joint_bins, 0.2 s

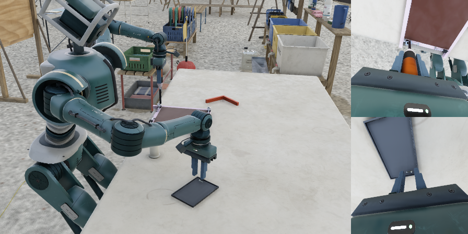R joints 83 33 -93 89 -96 82 -3, 500 -143 43, 1 0 -100, -86 51 0, 25. L joints 49 123 -52 126 -71 79 9, 235 470 180, 0 0 -100, 1 -100 0, 30. Torso joints 310. Base. Camera 582 -1207 738, -14 90 -41, 99 16 1

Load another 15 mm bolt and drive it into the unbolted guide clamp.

128 128 128 128 128 128 128 59 128 128 127 129 128 127 128 0 128 128 128 128
